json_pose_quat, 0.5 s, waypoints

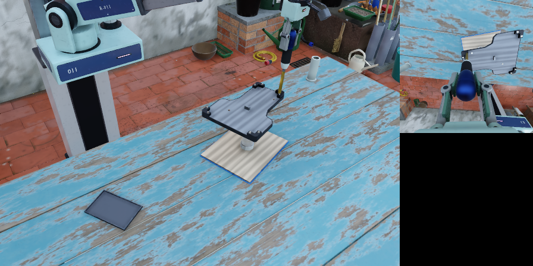R 661 477 391, -3 -2 -100, 18 -98 1, 34. Base. Camera 1347 -303 878, -64 42 -65, 55 83 0
{"arm": {"position": [0.661, 0.477, 0.391], "rotation": [0.007, 0.996, 0.089, -0.017], "gripper": 0.034}, "base": [0.000, 0.000, 0.000]}

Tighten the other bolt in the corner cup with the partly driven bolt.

{"arm": {"position": [0.662, 0.477, 0.392], "rotation": [0.004, 0.996, 0.089, -0.014], "gripper": 0.000}}
